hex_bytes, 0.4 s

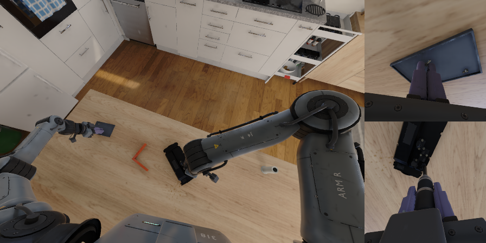R 53 645 22, 1 100 -1, 41 1 91, 30. L -583 830 263, 26 94 20, -61 0 79, 6. Base. Head 10 68. Camera 860, 0 93 38, 100 0 0

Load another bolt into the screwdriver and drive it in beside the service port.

800800800800800800FD178080A6AB800800800F68800800800800800
